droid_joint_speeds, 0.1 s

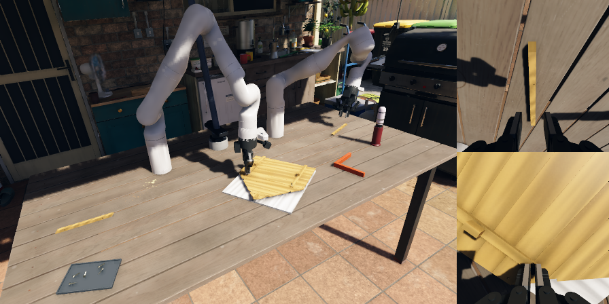R joints 57 37 18 110 -16 38 40, 356 -39 56, -2 -4 -100, 94 -34 0, 5. L joints -40 61 71 96 -54 94 17, 212 691 90, 13 -40 -91, 95 31 0, 26. Camera 1196 -535 641, -80 39 -46, 47 88 -7

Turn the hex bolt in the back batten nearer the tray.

[0.00, 0.00, 0.00, 0.00, 0.00, 0.00, 0.00, 0.94, 0.00, 0.00, 0.00, 0.00, 0.00, 0.00, 0.00, 0.70]
